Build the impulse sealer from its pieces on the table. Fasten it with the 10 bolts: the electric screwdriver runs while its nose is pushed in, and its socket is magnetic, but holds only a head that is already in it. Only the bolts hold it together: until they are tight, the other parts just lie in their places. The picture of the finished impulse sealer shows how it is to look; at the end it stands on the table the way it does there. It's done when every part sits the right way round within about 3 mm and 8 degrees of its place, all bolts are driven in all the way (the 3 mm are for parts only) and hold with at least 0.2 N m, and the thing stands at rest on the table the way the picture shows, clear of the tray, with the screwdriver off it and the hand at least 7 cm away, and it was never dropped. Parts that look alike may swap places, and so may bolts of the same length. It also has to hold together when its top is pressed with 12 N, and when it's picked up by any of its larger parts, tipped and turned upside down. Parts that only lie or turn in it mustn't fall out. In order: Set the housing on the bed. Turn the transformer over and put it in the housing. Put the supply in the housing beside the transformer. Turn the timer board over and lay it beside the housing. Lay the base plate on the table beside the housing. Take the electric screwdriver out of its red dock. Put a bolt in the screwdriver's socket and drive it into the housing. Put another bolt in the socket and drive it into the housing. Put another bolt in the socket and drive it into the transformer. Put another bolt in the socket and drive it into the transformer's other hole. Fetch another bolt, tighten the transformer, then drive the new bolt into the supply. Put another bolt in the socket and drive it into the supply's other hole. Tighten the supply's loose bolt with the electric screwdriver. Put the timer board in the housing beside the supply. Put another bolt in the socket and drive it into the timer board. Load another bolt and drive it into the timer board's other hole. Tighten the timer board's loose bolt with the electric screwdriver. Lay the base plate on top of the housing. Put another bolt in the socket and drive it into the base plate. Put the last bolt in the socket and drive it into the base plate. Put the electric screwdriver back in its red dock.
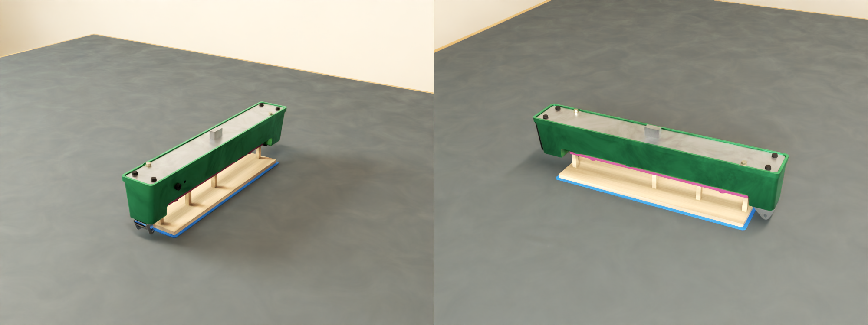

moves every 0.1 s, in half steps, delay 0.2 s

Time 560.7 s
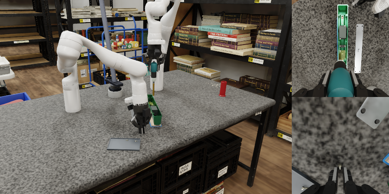C522 R497660517507599492575500566009e424551497 L513596579499600500401499486037e543496649

hold
hold
hold
hold
hold
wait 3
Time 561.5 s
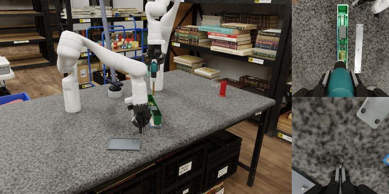C522 R497660517507599492575500566002e424551497 L513596579499600500401499486037e543496649

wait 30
R500498500
R500488500
R497470501503502499500
R497454503504504500500
R488454513514512503500
R479464530528526505500e469508485
R466478542543538507500
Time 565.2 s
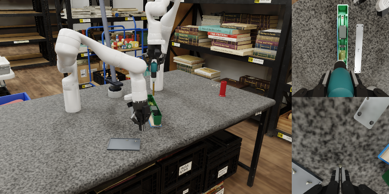C522 R497655517507600494576498565002e421548498 L513597579499600500401499486037e543496649

R459488552551544508500
R460490557555546509500
R460490557557548508500
R460490557557548508500 L494498498500498500500
R458490556557548508500 L486498497500496500500
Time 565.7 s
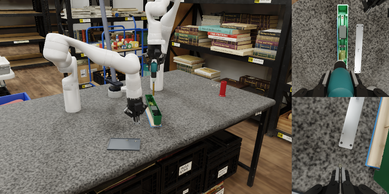C522 R489648528505596528593485533002e409553492 L513597579499600500401499486037e543496649

R460488557557548508500e401578473 L473496493500490500500
R458488554557548508500 L458496487500484500500
R460488555557548508500 L438494481500478500500
R461486553555548507500 L423494477501472498500
R459488552555550507500 L415494476501468498500
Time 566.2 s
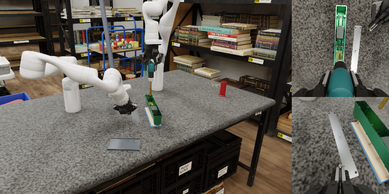C522 R478646543520573566598489482002e385570485 L507596577499600500402499479037e541497646

R459488552556550506500 L411494475500466500500
R470490553550542505500 L411494475500466500500
R487490553537532504500 L409494474500466500500e450524454
R503494546523520503500 L422500479500472500500
R514498536510510502500 L448508485498482499500
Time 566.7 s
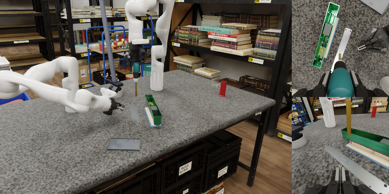C522 R468642557548539579581514443002e354592489 L485595571500600500413500451037e529501634

R512500522 L473510491497490501500
R506500511 L489504495499496502500
R501500503
hold
hold
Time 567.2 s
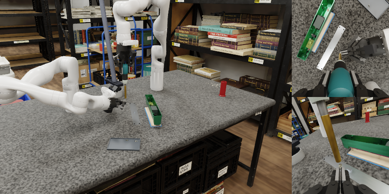C522 R470642565555532577575521438002e351597490 L472596567500600500421500438037e521505628

hold
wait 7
L500502500
L498508499
L498510499
L500508500
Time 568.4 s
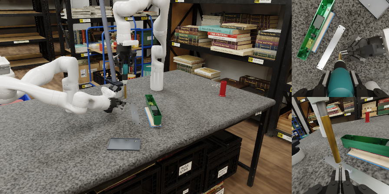C522 R470642565555532577576521438002e352596490 L473597567500600500421500438037e521505628

L500504500
L500502500
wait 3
L500500500
hold
hold
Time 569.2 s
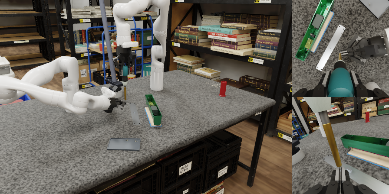C522 R470642565555532577575521438002e352596490 L472599567500600500421500438037e521505627

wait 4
L503500499
L503502497
L505502498
L503500497
R500498500 L503500497
R500498500498500495500 L503500497
R500498500492498488500
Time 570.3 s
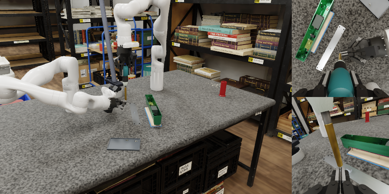C522 R470642565555532577575521438002e352596490 L473599567499600501421500438037e522505627

R500498500486498481500 L500500500
R500498500483500478500 L497500501
R500498500487500479500 L497500503499508497500e504504495
R501498498492500488500 L497500501498532499500e523512481
L498500499500552500500e532518474
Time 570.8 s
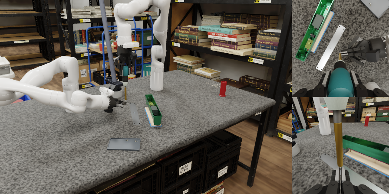C522 R470642565559532574577504437002e349599491 L473599567499600501421500439037e522505627

L499500497500558500500
L498498499500558500500
L498498499500558500500
L500498500500558500500
L500498500499558502500e520510489
